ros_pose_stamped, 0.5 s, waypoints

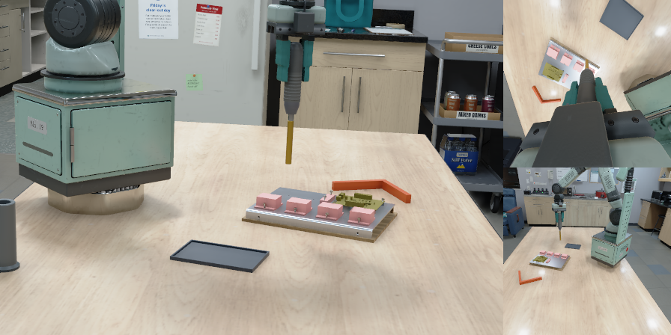R 369 184 302, 0 0 -100, -38 -93 0, 31. Camera 1439 -890 502, -71 66 -24, 67 74 4
pose: {position: {x: 0.3691, y: 0.1838, z: 0.3021}, orientation: {x: 0.981, y: -0.192, z: 0.001, w: 0.001}}
gripper: {position: 0.0311}

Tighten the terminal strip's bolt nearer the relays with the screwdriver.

pose: {position: {x: 0.3449, y: 0.3022, z: 0.2752}, orientation: {x: 0.984, y: -0.176, z: 0.000, w: 0.000}}
gripper: {position: 0.0000}
